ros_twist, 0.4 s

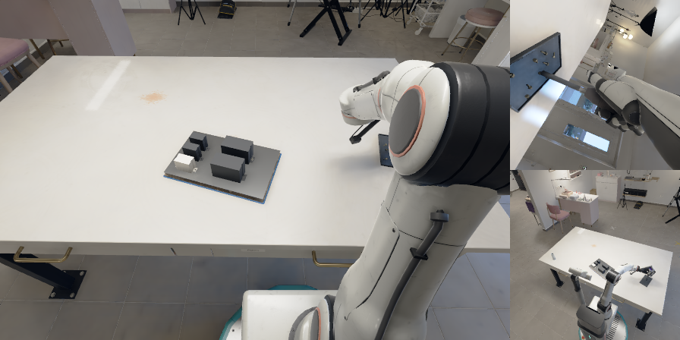R 556 -374 149, -37 -90 -25, 92 -39 2, 0, tips 93 135 113, 30 50 104, 8 47 83, -16 49 84, -40 55 68. Base. Head 0 50. Camera 18 156 592, 64 0 -77, 0 -100 0

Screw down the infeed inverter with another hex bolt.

twist: {linear: {x: 0.000, y: 0.001, z: -0.007}, angular: {x: 0.00, y: 0.00, z: 0.00}}
gripper: {position: 0.000}
thumb: {thumb_x: 0.000, thumb_y: 0.000, thumb_z: 0.000}
index: {index_x: 0.000, index_y: 0.000, index_z: 0.000}
middle: {middle_x: 0.000, middle_y: 0.000, middle_z: 0.000}
ring: {ring_x: 0.000, ring_y: 0.000, ring_z: 0.000}
little: {little_x: 0.000, little_y: 0.000, little_z: 0.000}
cmd_vel: {linear: {x: 0.000, y: 0.000}, angular: {z: 0.000}}
head: {pan: 0.00, tilt: 0.00}
